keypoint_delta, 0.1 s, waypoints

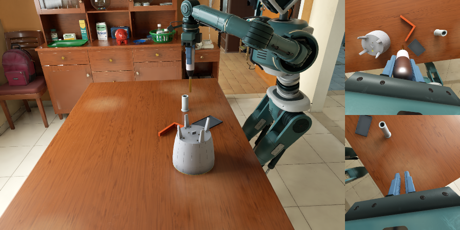R 93 447 1668, -15 91 -40, -94 0 35, 13. L 70 325 1084, 1 100 -1, 35 0 94, 36. Base. Camera 716, -1 48 88, 100 3 0

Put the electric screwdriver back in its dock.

R501500500499499498499499498 L500499499489499468513500535 B500473500
